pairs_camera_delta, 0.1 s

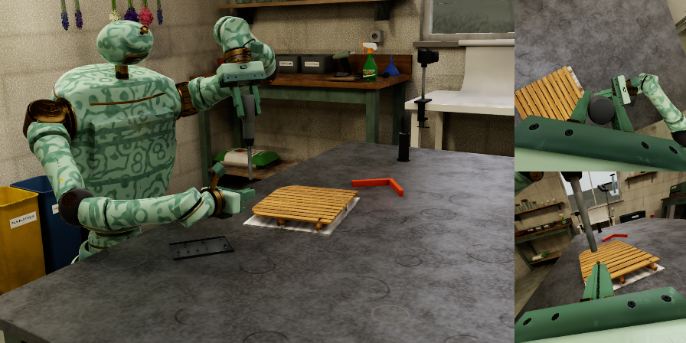R -21 56 1475, 64 -12 76, 77 14 -63, 2. L -20 -149 1422, 21 97 -14, -91 14 -39, 34. Base. Camera 1314, -4 -96 -26

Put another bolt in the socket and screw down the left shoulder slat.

R: position x=-1 y=-10 z=-3 grip=-2 | L: position x=+0 y=-1 z=+0 grip=-10
